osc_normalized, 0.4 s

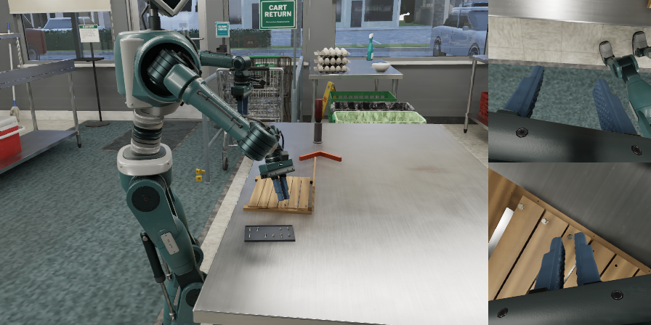R 399 -161 49, 14 -34 -93, -93 -38 0, 13. L 373 336 230, 0 0 -100, -50 -86 1, 56. Base. Camera -9 -1483 631, 19 93 -32, 98 -21 -2

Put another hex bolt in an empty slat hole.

[-0.019, -0.060, 0.079, 0.347, 0.113, -0.190, 0.76, 0.000, 0.000, 0.000, 0.000, 0.000, 0.000, -0.02, 0.000, 0.000, 0.000]
